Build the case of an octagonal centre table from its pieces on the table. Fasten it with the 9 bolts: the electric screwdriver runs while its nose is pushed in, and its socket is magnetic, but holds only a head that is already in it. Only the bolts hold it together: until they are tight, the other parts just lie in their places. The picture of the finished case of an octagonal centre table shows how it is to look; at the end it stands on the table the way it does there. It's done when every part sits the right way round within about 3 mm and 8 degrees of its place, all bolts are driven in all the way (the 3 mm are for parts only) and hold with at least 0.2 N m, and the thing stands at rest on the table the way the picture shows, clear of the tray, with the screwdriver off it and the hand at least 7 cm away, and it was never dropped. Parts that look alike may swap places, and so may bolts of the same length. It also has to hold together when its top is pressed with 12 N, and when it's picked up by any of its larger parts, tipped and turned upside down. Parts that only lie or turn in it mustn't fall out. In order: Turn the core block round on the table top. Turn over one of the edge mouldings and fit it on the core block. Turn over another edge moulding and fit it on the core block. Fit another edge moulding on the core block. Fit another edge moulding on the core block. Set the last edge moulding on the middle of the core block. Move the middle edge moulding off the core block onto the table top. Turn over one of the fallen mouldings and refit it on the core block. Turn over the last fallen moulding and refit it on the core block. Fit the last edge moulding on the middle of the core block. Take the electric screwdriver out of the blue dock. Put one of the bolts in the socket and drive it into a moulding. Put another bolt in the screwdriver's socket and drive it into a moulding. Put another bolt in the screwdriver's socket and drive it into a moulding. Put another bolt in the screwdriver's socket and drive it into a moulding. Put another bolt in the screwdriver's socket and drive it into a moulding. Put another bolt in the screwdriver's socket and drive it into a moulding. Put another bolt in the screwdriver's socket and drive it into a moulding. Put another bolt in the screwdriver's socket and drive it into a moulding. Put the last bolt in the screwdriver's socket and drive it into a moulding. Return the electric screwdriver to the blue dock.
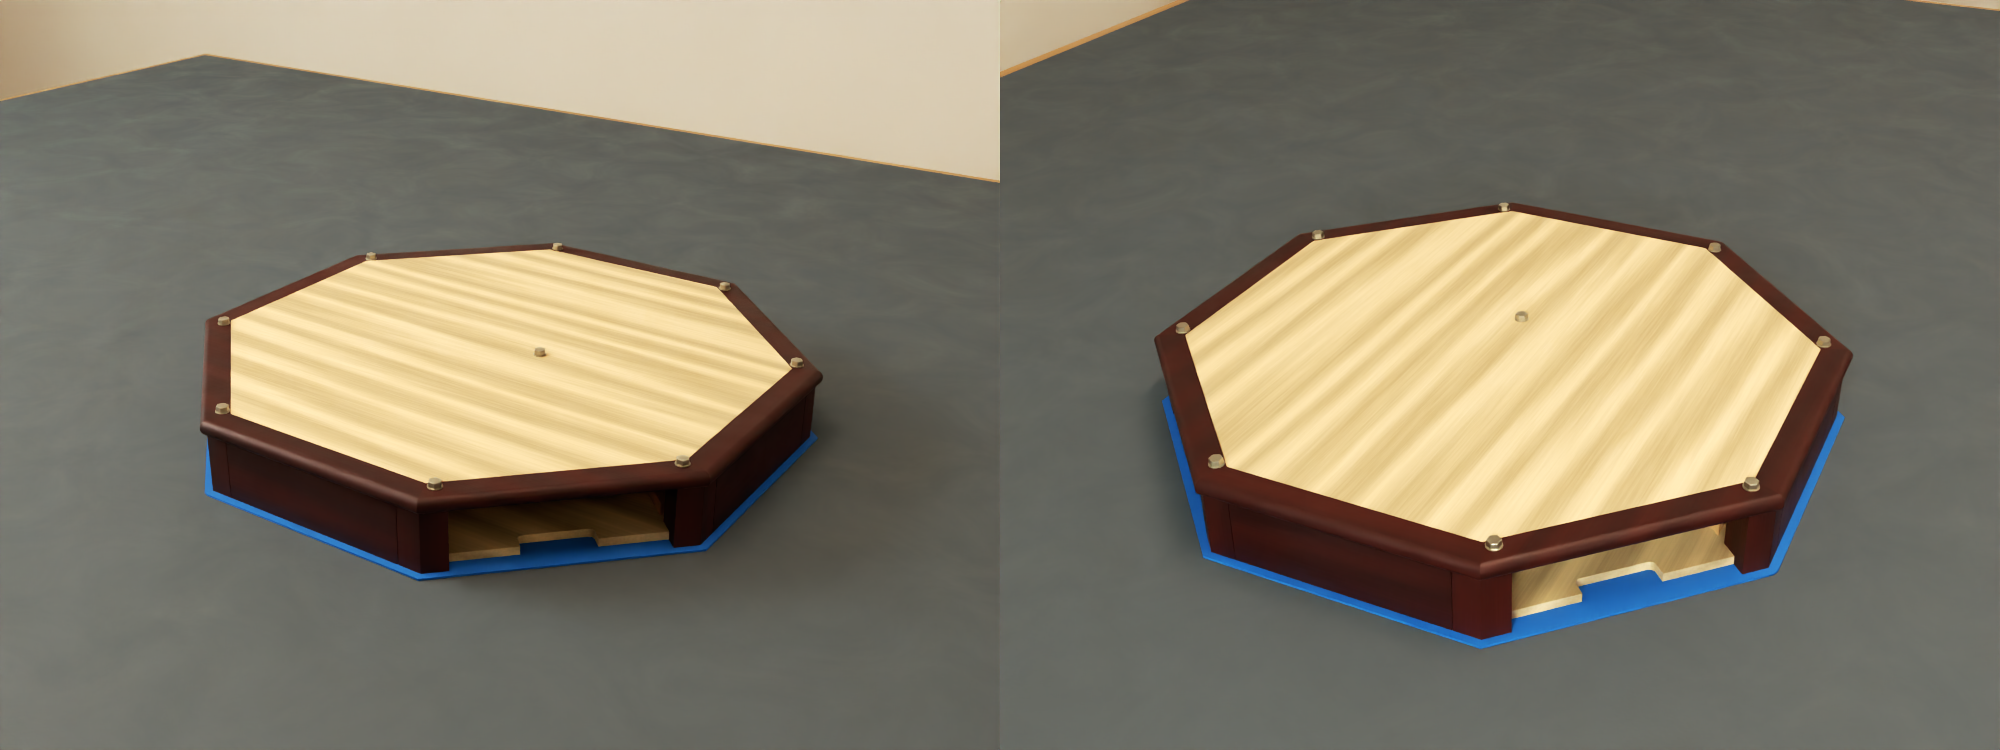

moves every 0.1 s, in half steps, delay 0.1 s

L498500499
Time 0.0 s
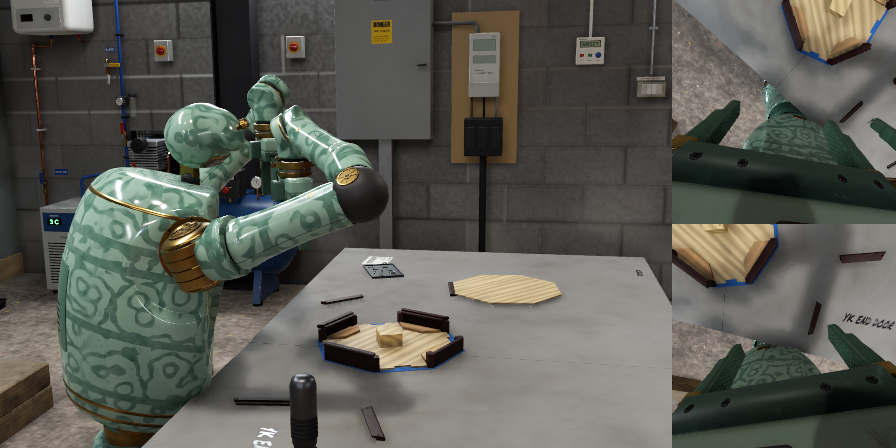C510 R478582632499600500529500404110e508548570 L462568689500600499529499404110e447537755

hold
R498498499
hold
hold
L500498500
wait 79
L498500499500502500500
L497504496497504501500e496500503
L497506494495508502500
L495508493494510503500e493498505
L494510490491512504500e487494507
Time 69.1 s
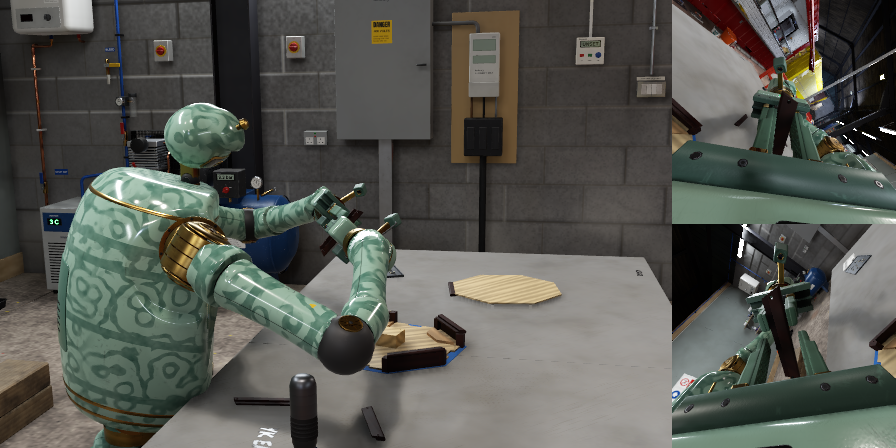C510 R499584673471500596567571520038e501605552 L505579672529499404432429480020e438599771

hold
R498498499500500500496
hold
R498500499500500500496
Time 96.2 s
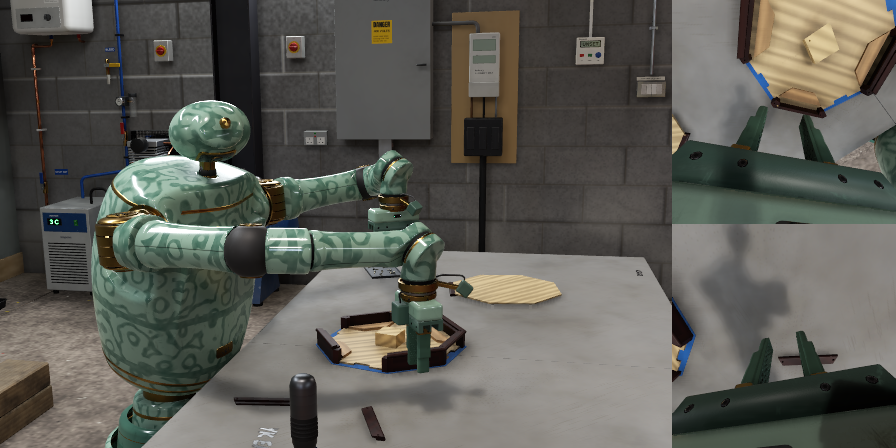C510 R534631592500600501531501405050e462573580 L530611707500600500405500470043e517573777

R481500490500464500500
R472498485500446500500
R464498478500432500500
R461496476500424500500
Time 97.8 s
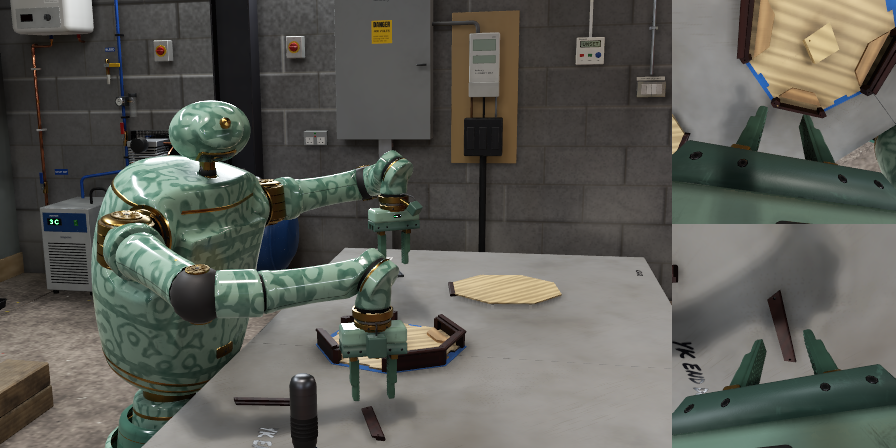C510 R513640580500600501599500514051e443586562 L530611707500600500405500470043e517573777

hold
hold
hold
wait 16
R497500501500498500496
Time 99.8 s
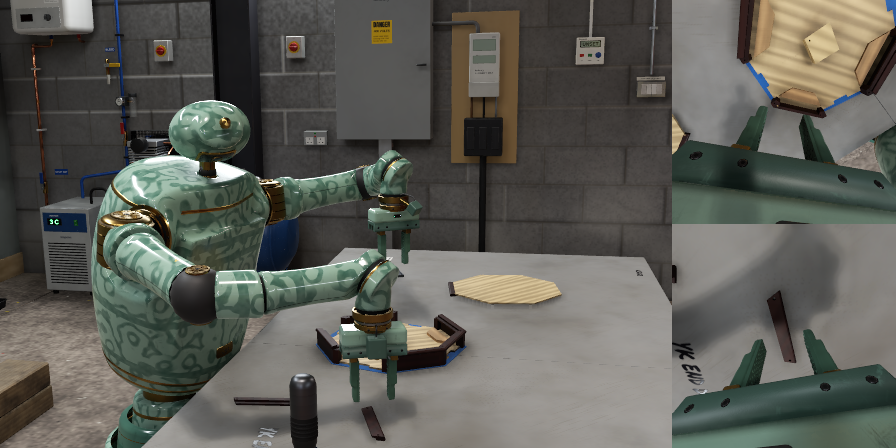C510 R513640580500600501599500514051e443586562 L530611707500600500405500470043e517573777

R496504503
R496510507500500500496e500498500
R497520514
R494526519497502501496
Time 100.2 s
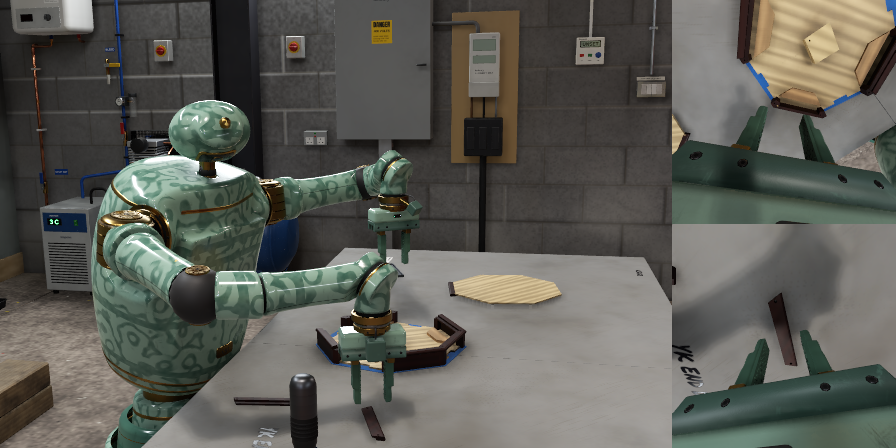C510 R512642581500600501599500514043e443587562 L530611707500600500405500470043e517573777

R493532521
R494532519500500500496
R495526513
R498520508
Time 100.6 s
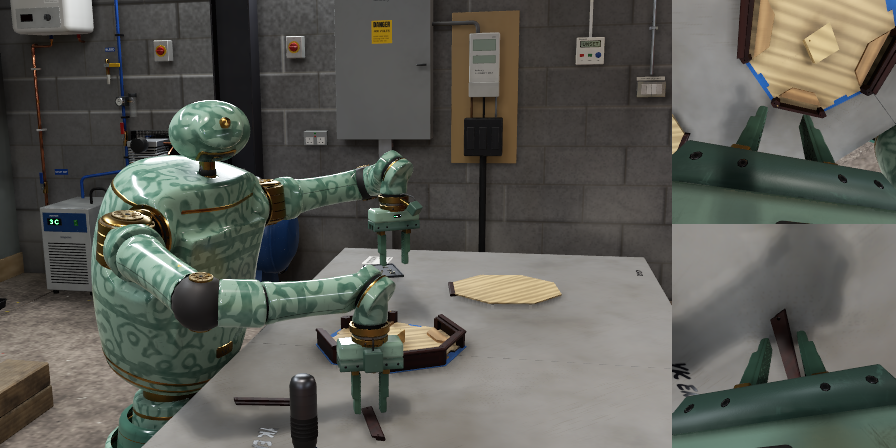C510 R511649585499600500599501514035e443590562 L530611707500600500405500470043e517573777

R500512504
R499506502
hold
hold
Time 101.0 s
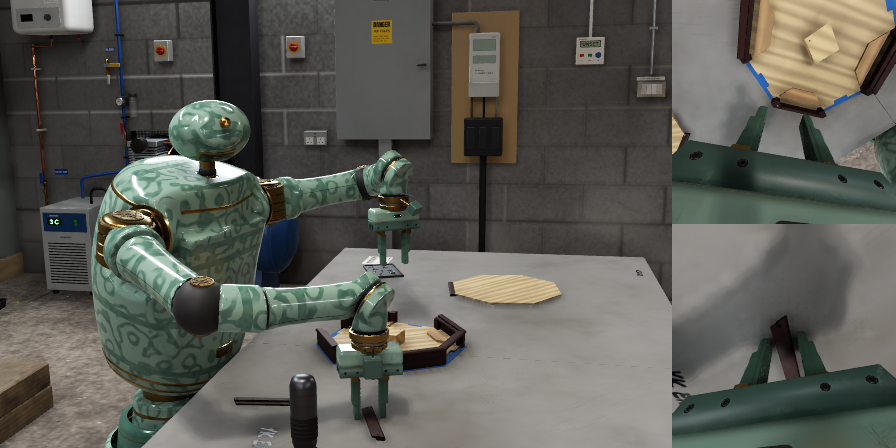C510 R511651586499600500599501514035e443592563 L530611707500600500405500470043e517573777

hold
R500500500
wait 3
R499498502500500500497
hold
R498498499500500500497
R498500499
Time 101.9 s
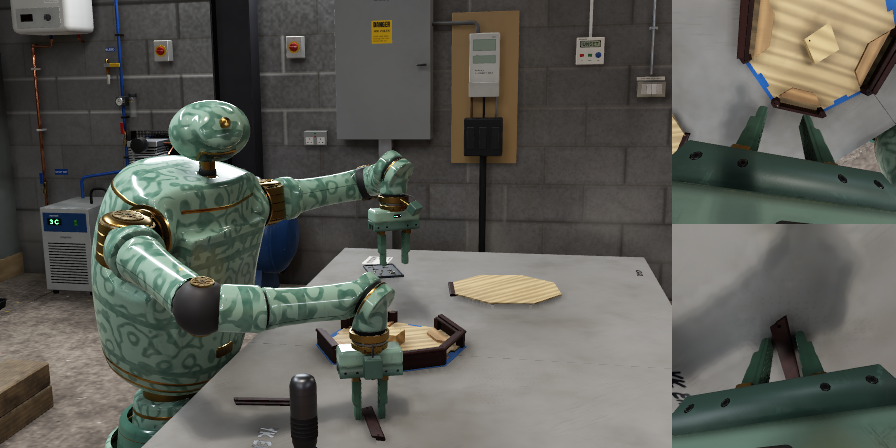C510 R511651586499600500599501514028e443592563 L530611707500600500405500470043e517573777

hold
hold
R500498500500500500497
hold
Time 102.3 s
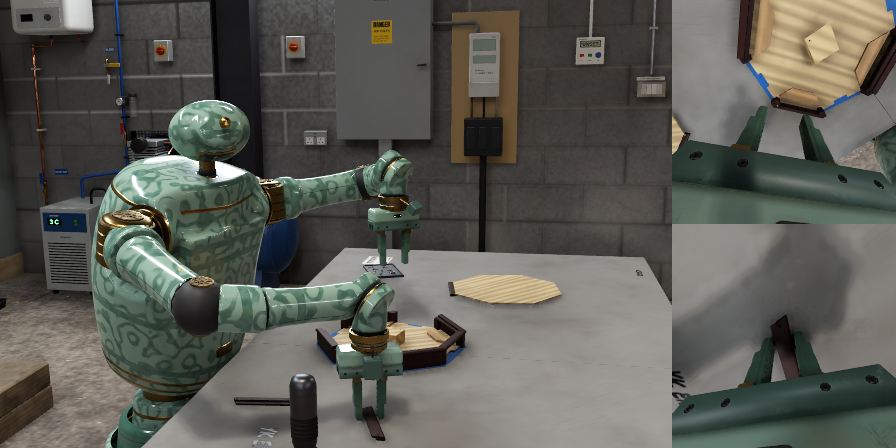C510 R511651586499600500599501514025e443592563 L530611707500600500405500470043e517573777

R499498502500500500497
hold
R500500500500500500497
hold
